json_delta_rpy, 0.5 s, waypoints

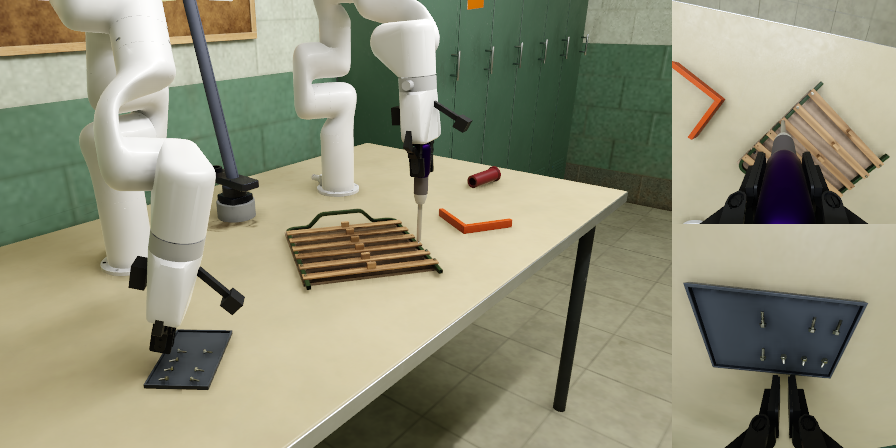R 444 -474 53, -21 -16 -97, 71 -71 -4, 8. L 493 125 203, 10 1 -100, 18 -98 1, 36. Camera 1127 -812 512, -64 68 -37, 73 68 -2

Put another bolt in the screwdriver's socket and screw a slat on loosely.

{"right": {"position": {"x": 0.2, "y": 0.1, "z": 0.1}, "grip": 0.10}, "left": {"position": {"x": 0.7, "y": -2.2, "z": -0.2}, "rotation": {"roll": 0.0, "pitch": 0.0, "yaw": -0.4}, "grip": 0.00}}
